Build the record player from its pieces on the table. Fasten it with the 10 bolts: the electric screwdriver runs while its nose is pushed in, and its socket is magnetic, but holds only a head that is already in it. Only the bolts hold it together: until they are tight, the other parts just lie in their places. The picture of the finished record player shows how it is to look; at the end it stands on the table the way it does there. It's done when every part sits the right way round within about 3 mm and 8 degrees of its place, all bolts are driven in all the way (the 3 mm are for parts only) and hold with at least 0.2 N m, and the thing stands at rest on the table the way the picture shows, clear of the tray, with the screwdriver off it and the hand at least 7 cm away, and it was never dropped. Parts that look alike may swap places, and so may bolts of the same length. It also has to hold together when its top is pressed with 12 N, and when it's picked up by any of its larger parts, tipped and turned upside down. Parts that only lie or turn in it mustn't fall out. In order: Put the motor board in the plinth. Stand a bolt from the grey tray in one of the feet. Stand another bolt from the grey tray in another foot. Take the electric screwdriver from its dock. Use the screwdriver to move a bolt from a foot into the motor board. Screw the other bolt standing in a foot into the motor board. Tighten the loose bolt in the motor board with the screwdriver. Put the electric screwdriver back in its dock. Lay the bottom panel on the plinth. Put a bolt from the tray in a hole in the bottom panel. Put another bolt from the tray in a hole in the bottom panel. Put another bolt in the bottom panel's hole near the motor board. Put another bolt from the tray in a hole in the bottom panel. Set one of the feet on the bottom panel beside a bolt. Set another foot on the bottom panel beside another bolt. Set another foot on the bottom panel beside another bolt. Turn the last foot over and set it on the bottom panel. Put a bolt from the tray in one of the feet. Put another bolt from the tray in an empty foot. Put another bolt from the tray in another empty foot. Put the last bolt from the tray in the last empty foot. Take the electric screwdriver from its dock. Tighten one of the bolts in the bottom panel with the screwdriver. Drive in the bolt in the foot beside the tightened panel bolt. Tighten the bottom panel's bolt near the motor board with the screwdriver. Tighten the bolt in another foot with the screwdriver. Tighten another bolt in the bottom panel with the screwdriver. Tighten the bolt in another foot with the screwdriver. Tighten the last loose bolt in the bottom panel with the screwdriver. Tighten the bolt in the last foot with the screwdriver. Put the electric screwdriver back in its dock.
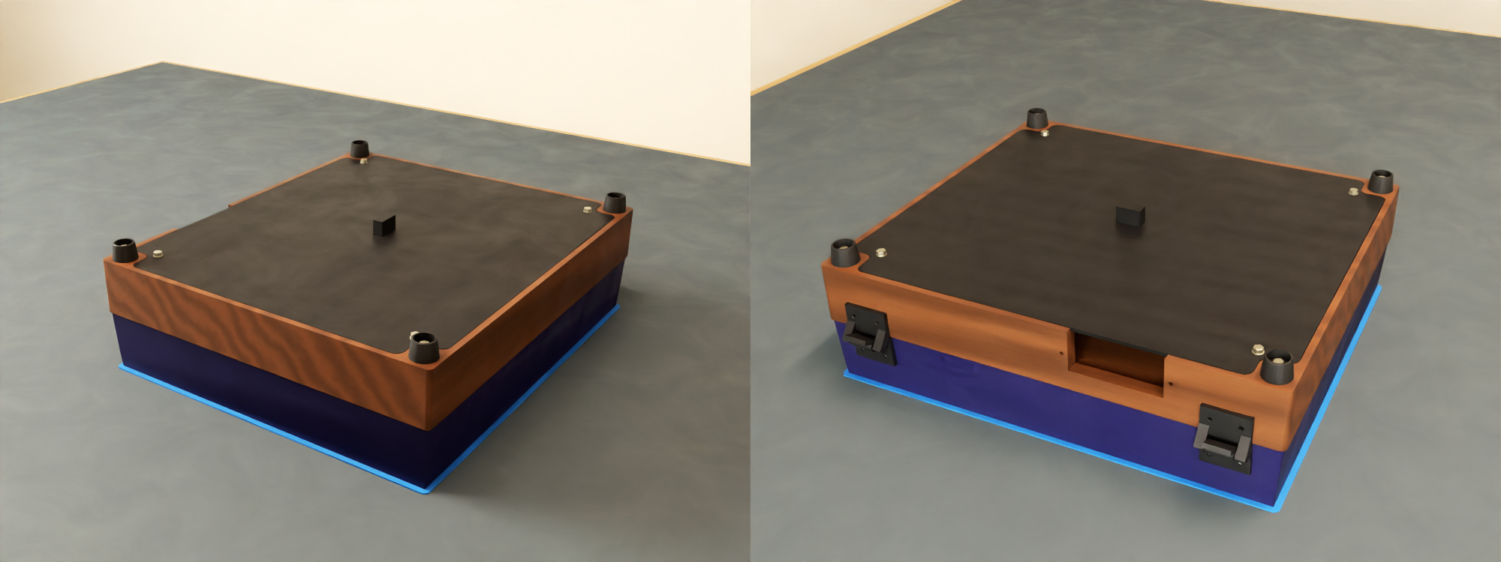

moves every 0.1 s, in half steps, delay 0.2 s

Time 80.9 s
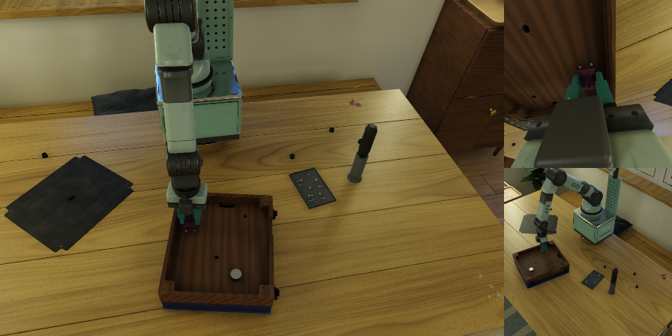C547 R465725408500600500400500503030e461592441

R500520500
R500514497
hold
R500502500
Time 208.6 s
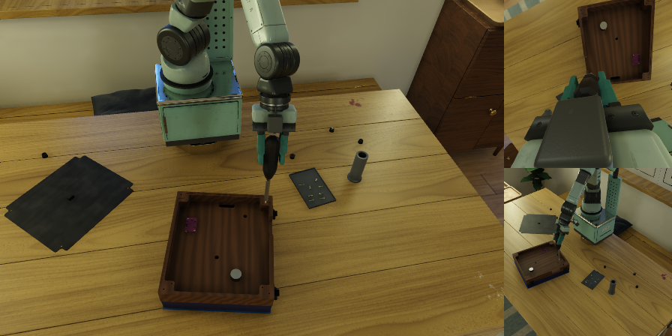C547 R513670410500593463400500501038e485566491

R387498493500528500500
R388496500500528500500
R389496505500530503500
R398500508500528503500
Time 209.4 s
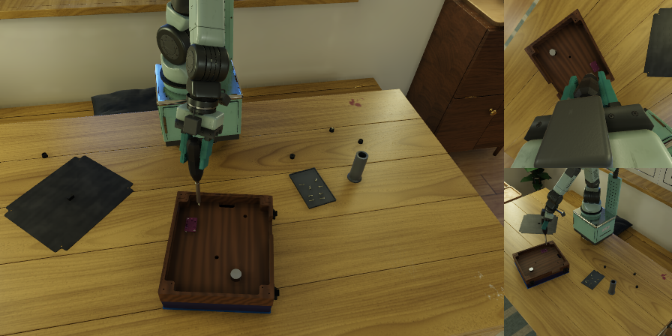C547 R469671409486593465408500539038e473562491

R486530505500504500500
R491530502
R496532501
R499532501
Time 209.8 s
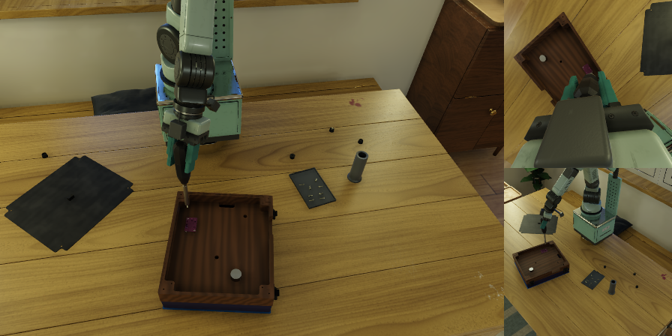C547 R462676411484593466410500544038e474563488

R500534503
R501530501
R500528500
R500520500
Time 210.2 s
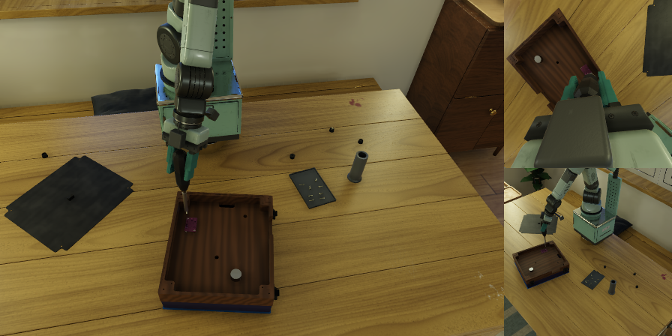C547 R461683411483593466411500545038e477566482

hold
hold
hold
hold
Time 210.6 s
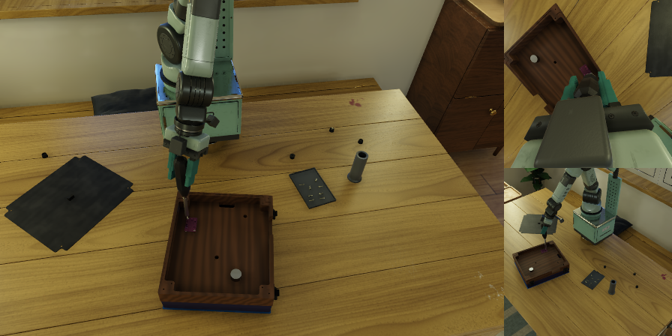C547 R461688411483593466411500545038e479568478

hold
hold
hold
hold
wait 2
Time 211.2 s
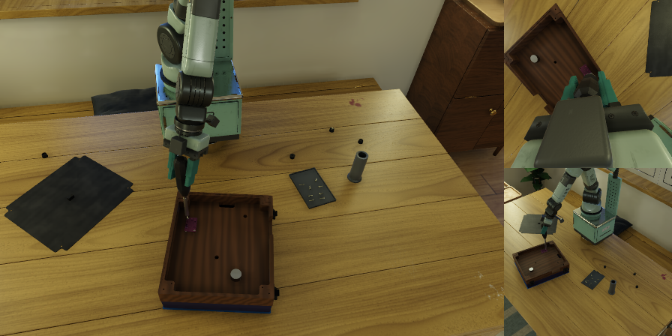C547 R461688411483593466411500545038e478568479

hold
hold
hold
hold
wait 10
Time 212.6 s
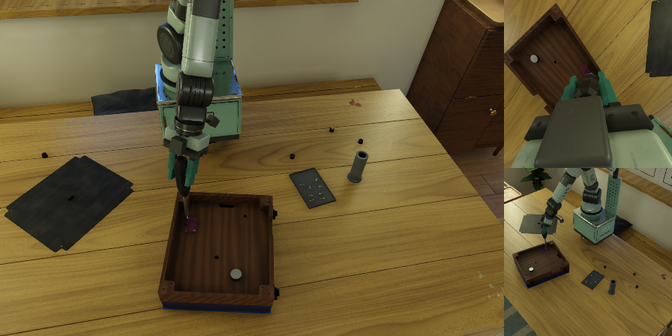C547 R461688411483593466411500545038e478568479

hold
hold
hold
hold
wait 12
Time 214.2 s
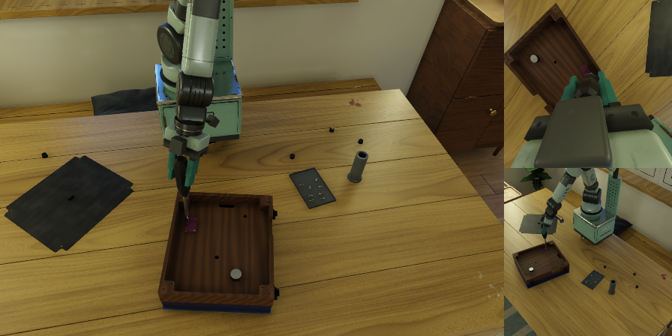C547 R461688411483593466411500545038e478568479

hold
hold
hold
hold
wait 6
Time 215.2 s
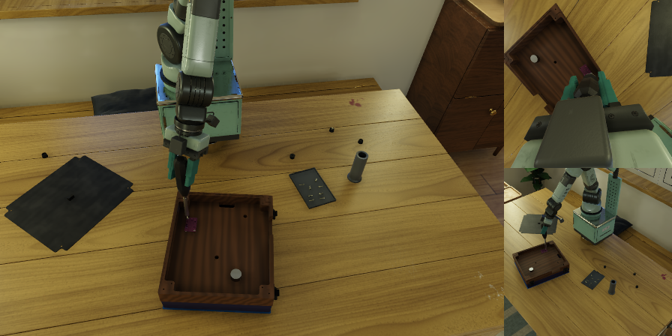C547 R461688411483593466411500545038e478568479

hold
hold
hold
hold
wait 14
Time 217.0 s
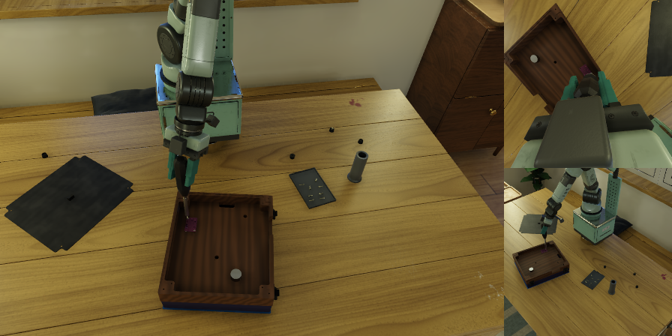C547 R461688411483593466411500545038e478568479

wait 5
R500500500500498497500
hold
R499498499
hold
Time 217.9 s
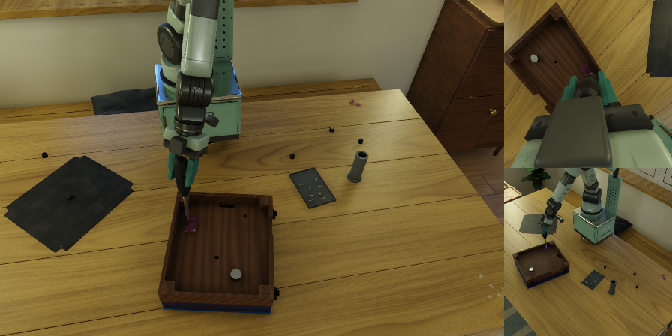C547 R461688411485593466410501544038e478568478

hold
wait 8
R500500500
hold
R500502500
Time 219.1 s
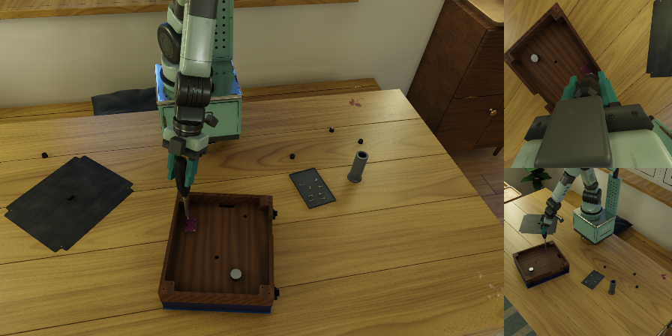C547 R461688411485593466410501544038e477567478

R500502500
hold
R500500500
R500502500
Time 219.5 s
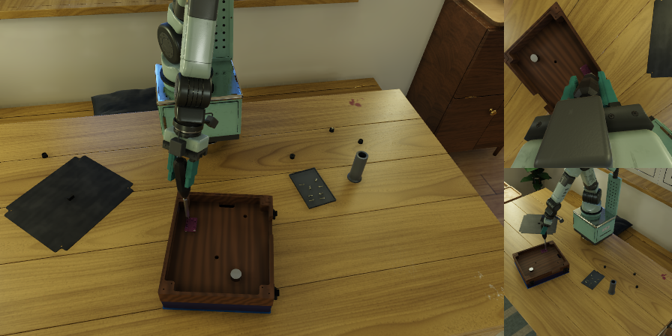C547 R461689411485593466410501544038e477568477

hold
R499502501
hold
hold
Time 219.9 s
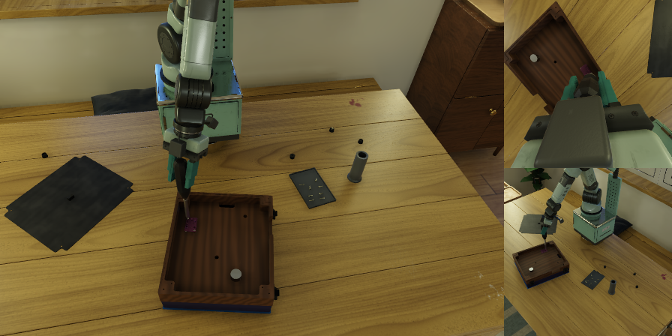C547 R461689411485593466410501544038e477568477

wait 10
R500500497
R502500496501502499500
hold
hold
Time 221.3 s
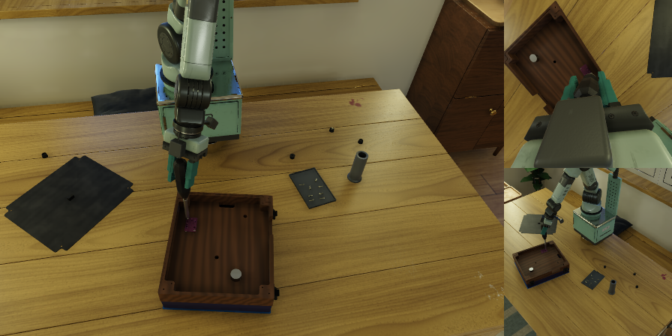C547 R461690410485593466410501544038e477568476

R500498500
hold
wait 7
R500498503499502501500
hold
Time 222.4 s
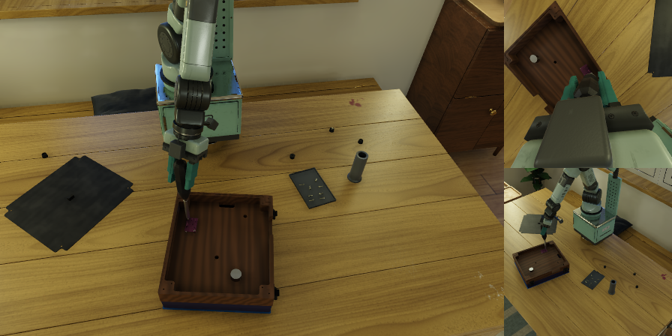C547 R461690410485593467411501545038e477568476

hold
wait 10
R500500500
hold
R500500500
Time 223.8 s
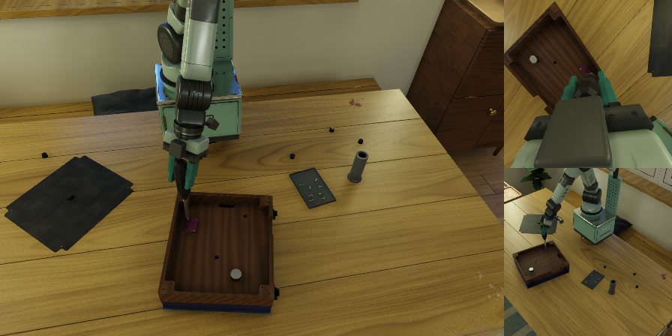C547 R461690410484593467411501546038e478569476

R500500500
hold
R500500500
hold
hold
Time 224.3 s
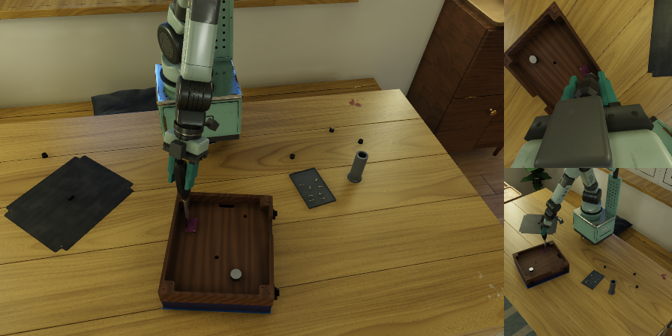C547 R461690410484593467411501546038e478569476

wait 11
R500504500
hold
R500504500
R500504500
hold
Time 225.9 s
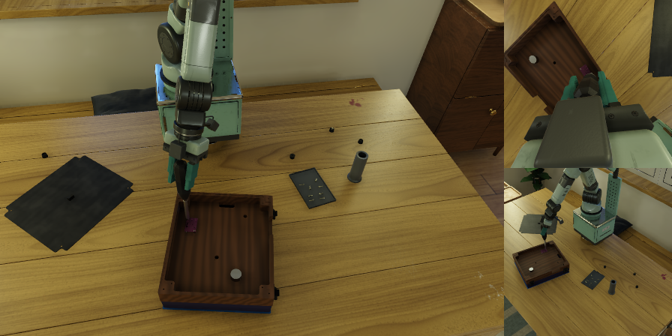C547 R461691410484593467411501546038e478569476

R500506500
hold
hold
hold
hold
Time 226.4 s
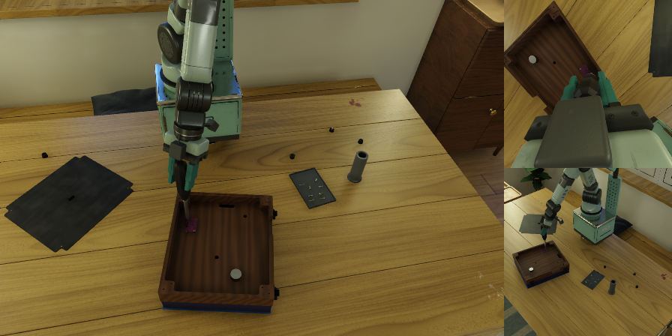C547 R461691410484593467411501546038e478569475

R500506500
hold
hold
hold
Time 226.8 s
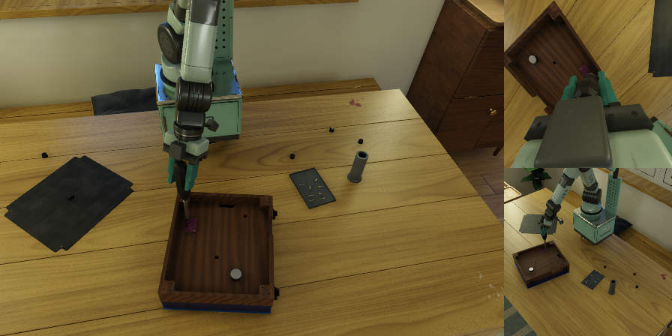C547 R461691410484593467411501546038e478569475

hold
hold
hold
hold
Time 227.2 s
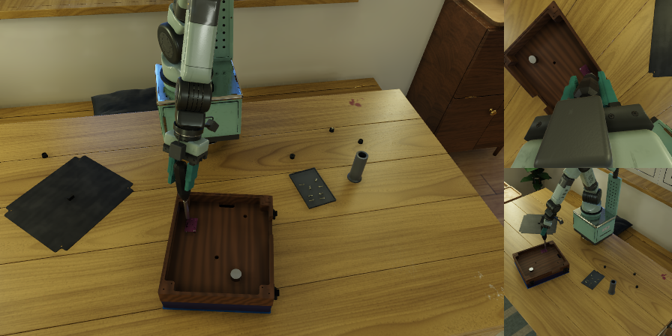C547 R461691410484593467411501546038e478569475

Re513506497
hold
R501500501
R501488501
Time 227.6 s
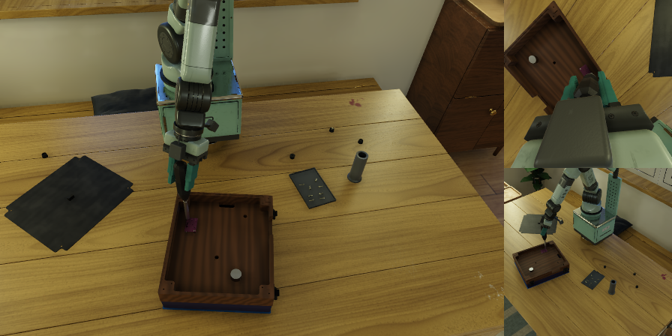C547 R461691410484593467411501546038e479569475

R500478500
R500472497
R503474497
hold
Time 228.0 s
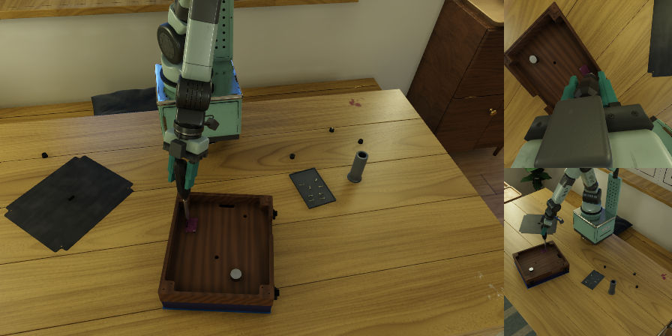C547 R461689410484593467411501546038e479569477

R500494500
hold
hold
hold
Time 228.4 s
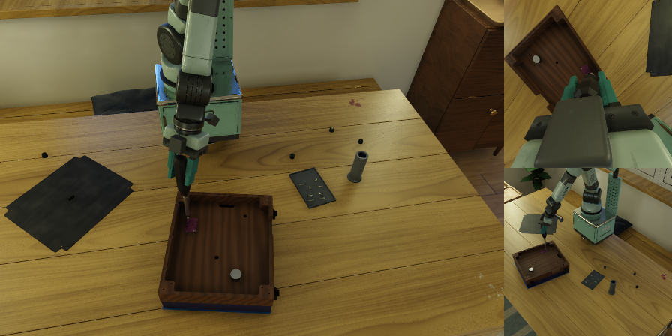C547 R462686410484593467411501545038e479568479

hold
hold
hold
hold
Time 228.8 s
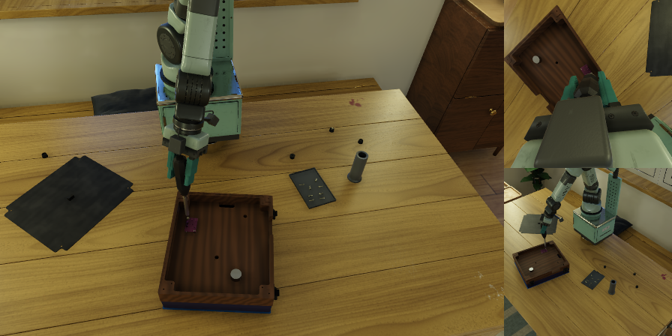C547 R461686410484593467411501546038e479567479

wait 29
R500496500
R500480500
R503462500
R526452499500492500500
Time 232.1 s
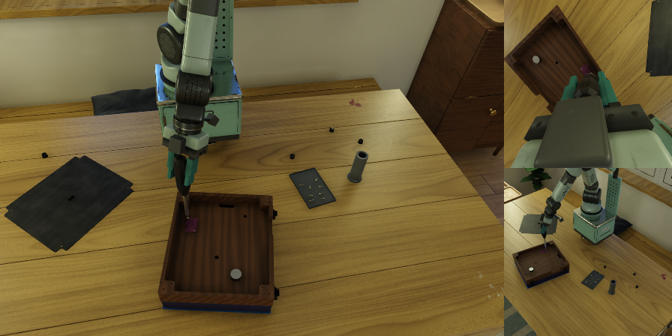C547 R461686410484593467411501546038e479567480

R554452498500482500500
R584466498500474500500
R600482502500470500500
R610494509500466500500
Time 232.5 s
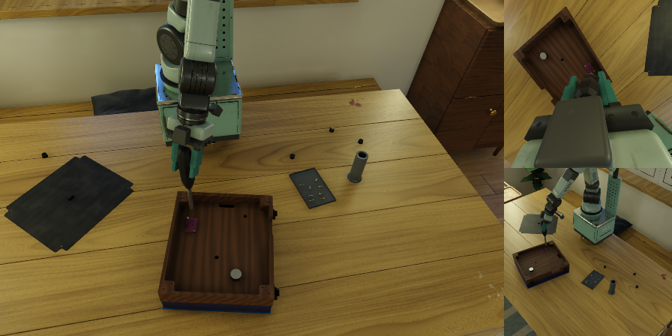C547 R467678410486593466408501540038e477565487

R615496518500464500500
R612496524500466500500
R610496528500466500500
R607498533500466500500
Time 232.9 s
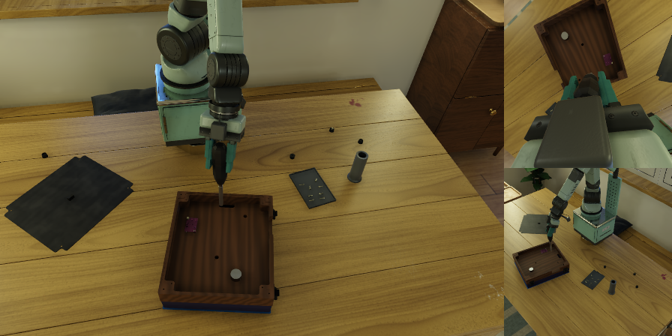C547 R488676411494593464402501519038e480564490

R607498539500466500500
R601498544500468500500
R599496548500468500500
R597498553499468499500
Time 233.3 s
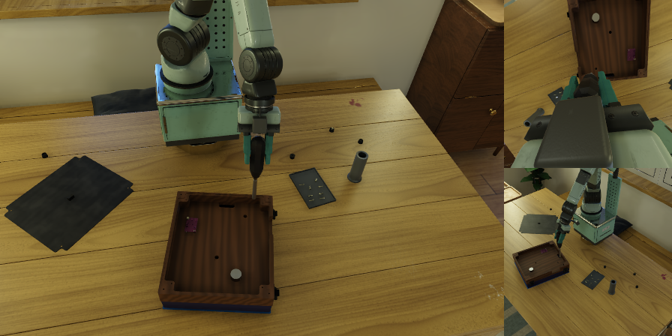C547 R511675418503593463400501494038e485565494

R594498555499468499500
R593500559500468500500
R594498567500468500500
R586498570500470500500
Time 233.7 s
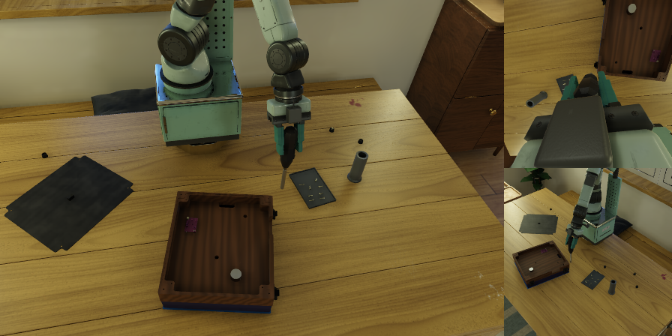C547 R531676428511593464404501472038e488566497

R585498577500468500500
R580498581500470500500
R575498588501470499500
R570498591501470499500e506502510
